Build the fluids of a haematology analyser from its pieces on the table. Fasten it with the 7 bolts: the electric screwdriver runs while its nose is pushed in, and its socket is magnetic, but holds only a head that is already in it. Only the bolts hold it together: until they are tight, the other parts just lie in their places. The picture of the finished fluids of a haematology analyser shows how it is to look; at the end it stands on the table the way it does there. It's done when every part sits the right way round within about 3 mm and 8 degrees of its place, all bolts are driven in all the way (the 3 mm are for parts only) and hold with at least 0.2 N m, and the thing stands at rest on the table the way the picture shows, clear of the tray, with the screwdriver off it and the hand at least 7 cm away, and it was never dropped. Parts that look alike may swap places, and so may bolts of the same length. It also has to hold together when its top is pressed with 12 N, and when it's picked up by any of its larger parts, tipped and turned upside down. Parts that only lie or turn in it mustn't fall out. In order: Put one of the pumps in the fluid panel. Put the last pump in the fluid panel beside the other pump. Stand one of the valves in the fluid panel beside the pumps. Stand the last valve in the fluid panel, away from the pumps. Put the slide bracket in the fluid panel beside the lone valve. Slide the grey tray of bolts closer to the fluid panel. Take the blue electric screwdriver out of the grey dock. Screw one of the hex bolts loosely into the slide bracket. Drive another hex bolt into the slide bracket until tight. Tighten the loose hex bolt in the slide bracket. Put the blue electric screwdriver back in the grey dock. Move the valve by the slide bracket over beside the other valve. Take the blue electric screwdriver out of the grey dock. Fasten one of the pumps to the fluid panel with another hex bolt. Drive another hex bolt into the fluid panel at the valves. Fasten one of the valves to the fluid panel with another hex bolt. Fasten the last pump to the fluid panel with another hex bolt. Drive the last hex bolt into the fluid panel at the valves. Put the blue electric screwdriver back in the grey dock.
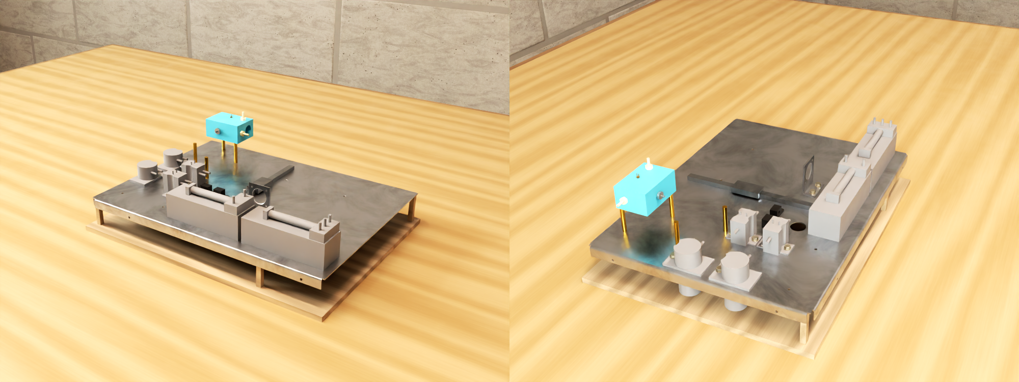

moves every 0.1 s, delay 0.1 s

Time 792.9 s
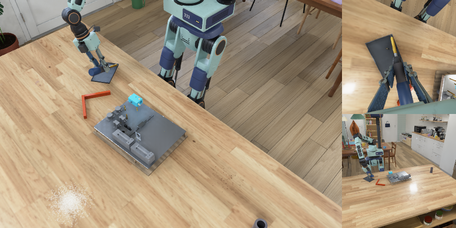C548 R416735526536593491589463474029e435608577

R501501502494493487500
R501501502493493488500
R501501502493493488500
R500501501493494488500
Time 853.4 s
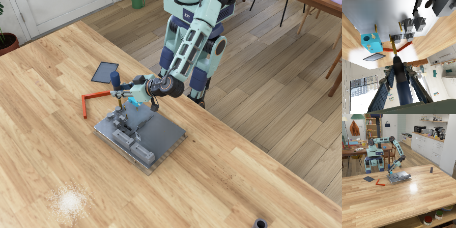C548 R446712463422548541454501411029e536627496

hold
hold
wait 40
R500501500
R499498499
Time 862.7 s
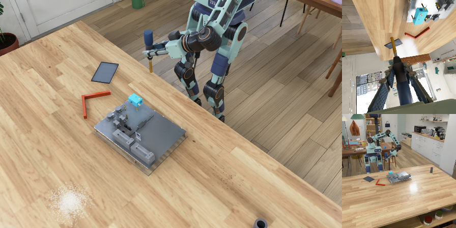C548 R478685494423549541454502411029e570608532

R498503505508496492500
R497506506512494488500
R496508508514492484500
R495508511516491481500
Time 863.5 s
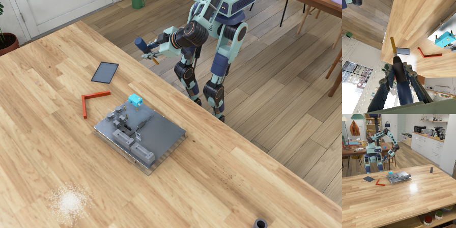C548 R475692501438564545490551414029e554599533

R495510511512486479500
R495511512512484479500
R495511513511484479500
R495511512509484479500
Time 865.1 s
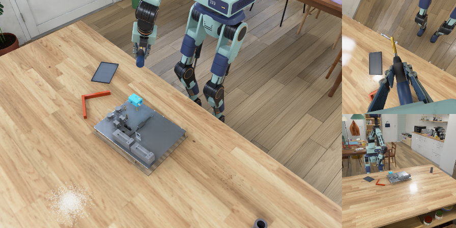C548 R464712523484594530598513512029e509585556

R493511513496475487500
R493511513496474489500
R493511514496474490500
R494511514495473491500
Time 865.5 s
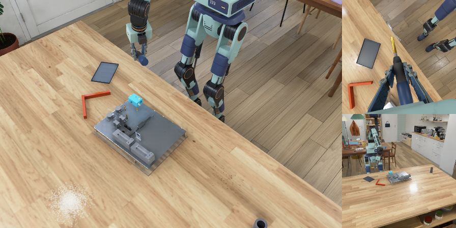C548 R461718529491598520587498549029e499585566

R493512514494473492500
R493512513493473494500
R493511513493473495500
R493510512494475497500
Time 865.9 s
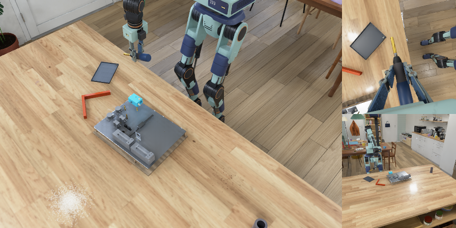C548 R458723534496600508559496580029e489585577

R495511510495480498500
R497512507497486499500
R499511503
R500508501
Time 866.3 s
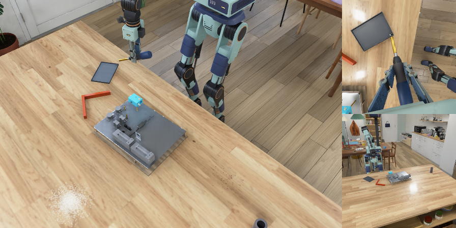C548 R456728538498600501536500593029e484588583

R500503500500500500500
R499500500
hold
hold
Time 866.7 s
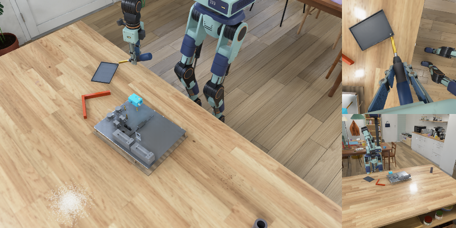C548 R455730538498600501536500593029e484589582

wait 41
R500500500
R499501501
R498503501500499500500
R497504501
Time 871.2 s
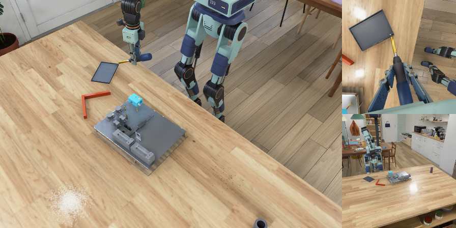C548 R455731538497600501536500593029e484590582

R497505501
R497504500
R496502500
R496501501
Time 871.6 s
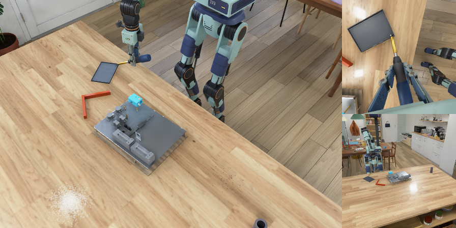C548 R454733538498600501535500594029e482592582

R496501502
R496500502
R495500502
R495501501
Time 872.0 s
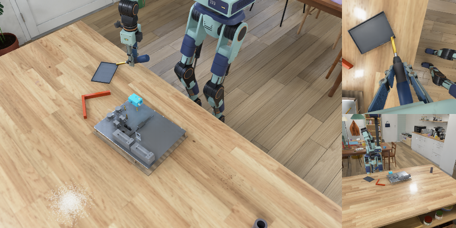C548 R452734539497600501535500594029e481593583

R495502502
R495501502
R497496502
R500490501
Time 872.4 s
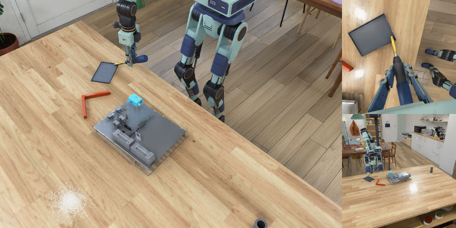C548 R449735540498600501535500594029e480594583

R502487500
R501489499
R501493499
hold
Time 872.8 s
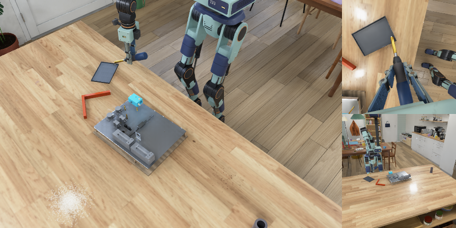C548 R450730540497600501535500594029e482591584

hold
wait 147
R500498500
R500495500
R500492500
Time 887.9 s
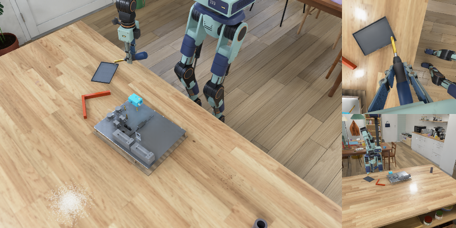C548 R450730540497600501535500594029e482590585

R500486500
R500483500
R500485501
R501490501
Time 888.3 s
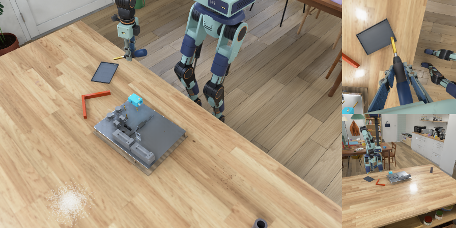C548 R450724540497600501535501594029e484587587

hold
R500498500
hold
hold
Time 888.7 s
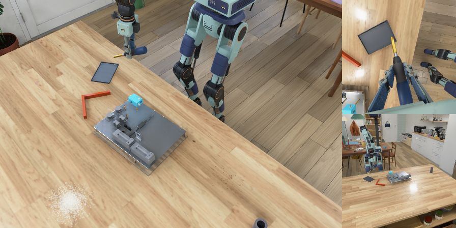C548 R450722540497600501535500594029e484586587

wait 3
B501500500
B508498500
B521495500
B535492500
B546490500
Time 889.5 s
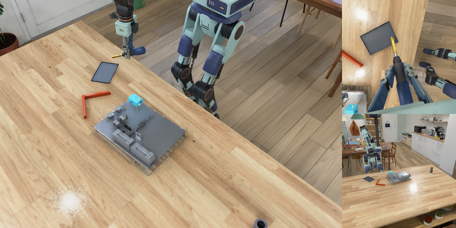C548 R445722537497600500535501594029e477586583

B553488500
B557487500
B556488500
B550489500
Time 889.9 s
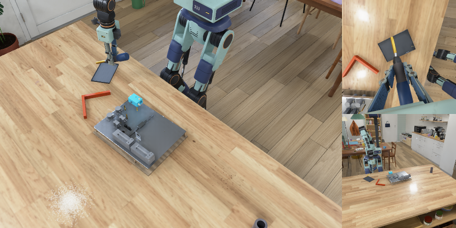C548 R424722524497600501535500594029e456586570

B539491500
B526494500
B512497500
hold
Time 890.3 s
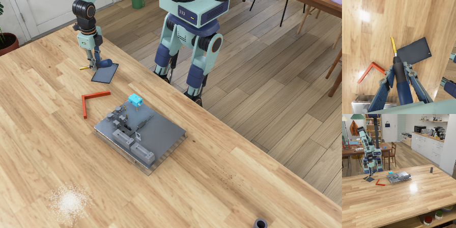C548 R411723516498600501535500594029e445586563

hold
hold
hold
hold
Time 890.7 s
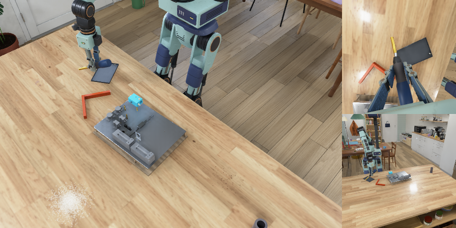C548 R411722516497600501535500594029e446586563

hold
hold
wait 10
R500498500500501499500
R500497501499503498500
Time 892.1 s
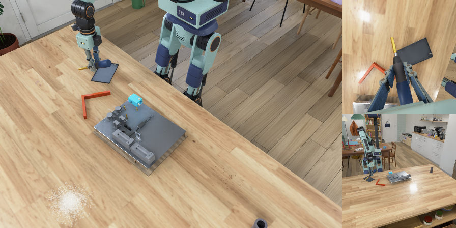C548 R411722516498600501535500594029e445586563

R499495502498507496500
R499493503498512493500
R498492505497516490500
R498492505497521488500
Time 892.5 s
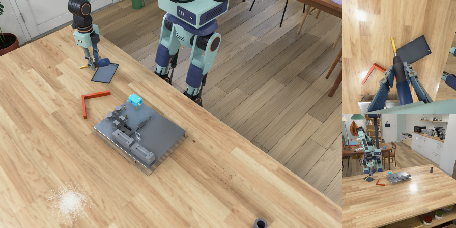C548 R411720517505600498548499588029e442587569

R498493506498524486500
R498494506499524484500
R497497506500525483500
R497499507501524483500
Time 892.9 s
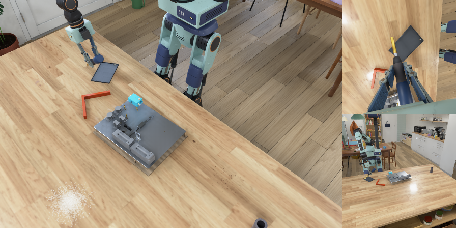C548 R410717519526596490574487566029e436594575

R497501507503523483500
R497503507505523483500
R498505506506523482500
R498506506506522481500
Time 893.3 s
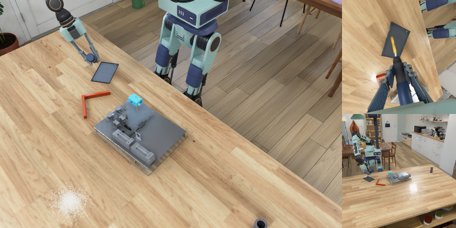C548 R409718522545587483586462535029e430605578

R497508507507521481500
R497511507508519481500
R498515506508516484500
R499520503506511489500
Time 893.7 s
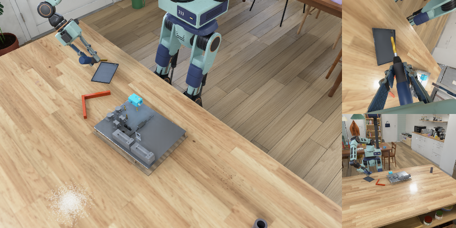C548 R407723525563574476577436503029e425622578

R500520501504506493500
R501516501
R500509500500501500500
R500503500
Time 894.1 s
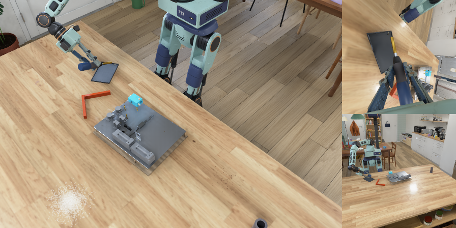C548 R407731526567569474570429494029e424631576

hold
hold
hold
hold
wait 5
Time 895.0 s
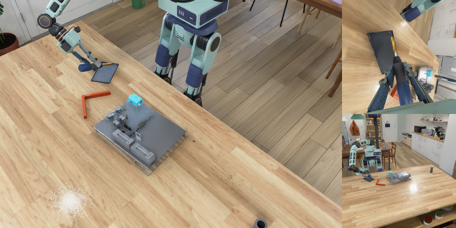C548 R407731526567570474571430494029e424631576

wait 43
R500502502
R500506504500501500500
R501508506500502500500
R502508506500502500500
R503505505
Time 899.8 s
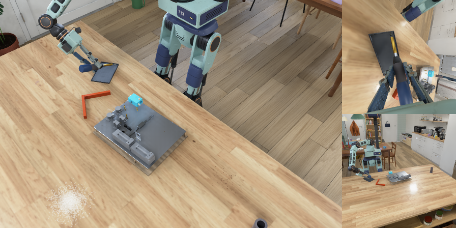C548 R408734527566570473571430492029e424632578

R502503505500501500500
R500501505500503500500
R498500505500505500500
R496500505500506501500
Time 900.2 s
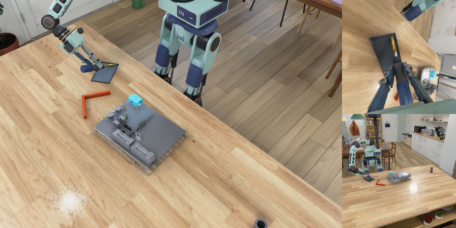C548 R408735529565570470570430489029e424631581

R496500505499506501500
R496500505499506500500
R496500505500506500500
R497500505500506501500
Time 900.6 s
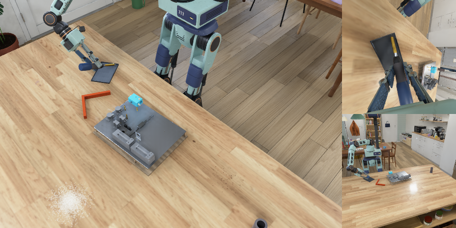C548 R406735531562569464569429483029e423629585

R497499505499506501500
R496499505499506500500
R495499505500507500500
R496499506500507501500
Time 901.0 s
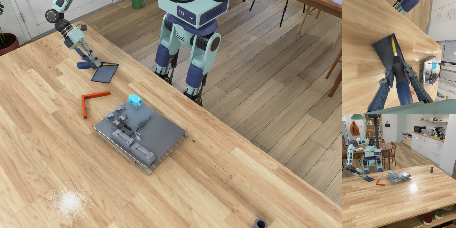C548 R405735533559569459567429477029e423628588

R497499506499507501500
R496500506499507500500
R496500506500506500500
R497499506500506501500
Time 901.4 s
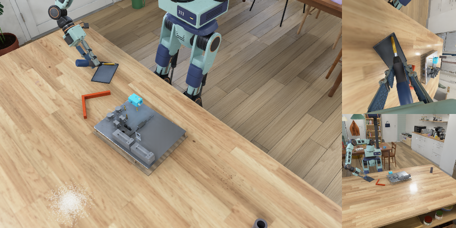C548 R403735536554569452564429469029e424625594

R497499506500507501500
R497499506500507500500
R497500505500507500500
R498499505499506500500
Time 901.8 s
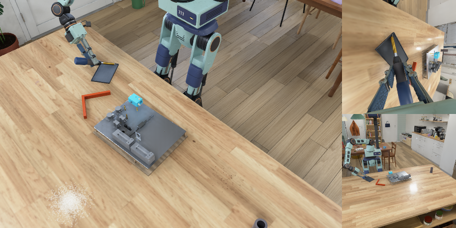C548 R402735538548570447560430462029e425622598

R497499506499506500500
R497499506500507500500
R497498507500507501500
R499499507500506500500
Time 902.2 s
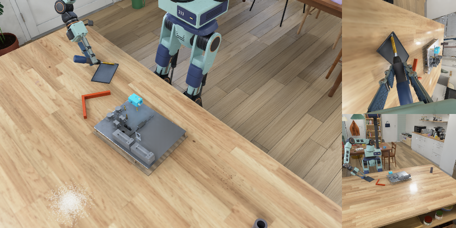C548 R401735540543570443557430457029e425621602

R499499506500506500500
R498499506500507500500
R499498506500507500500
R501499504500505500500
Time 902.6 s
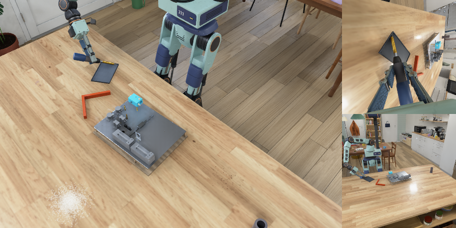C548 R400735544536570438552430451029e427618608

R504501502500503499500
R504501500
R503501500500501499500
R501500502500502499500
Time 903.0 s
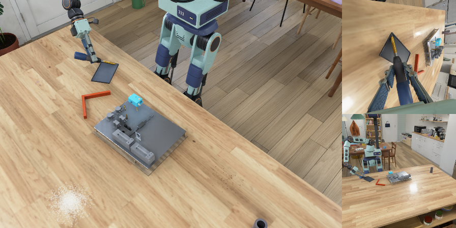C548 R401735544534570437549429449029e427617609

R500500504500503500500
R499500504500504500500
R500500504500504500500
R500499503500503501500
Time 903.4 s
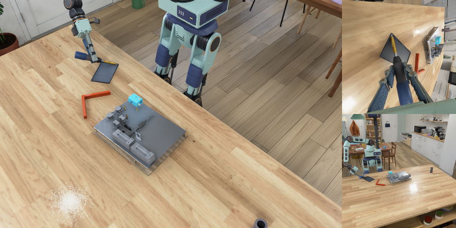C548 R401736545532569436546429446029e428617610

R500499504500503501500
R499499504500503501500
R500500504500503500500
R500500504500503500500
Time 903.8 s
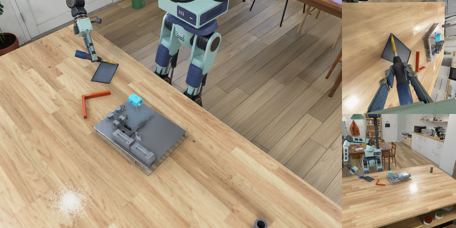C548 R401736547528569434543429444029e429615613

R500500504501503500500
R501499503504504501500
R502499501508504502500
R501500500511504502500
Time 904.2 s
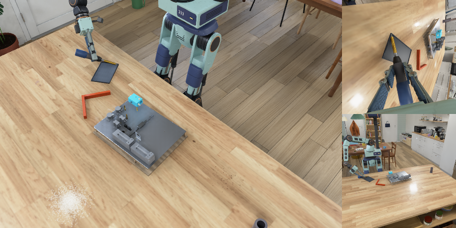C548 R401736548523572435539431438029e430611613

R500500500513505501500
R500501500514506501500
R501501500514505502500
R501501500514505502500
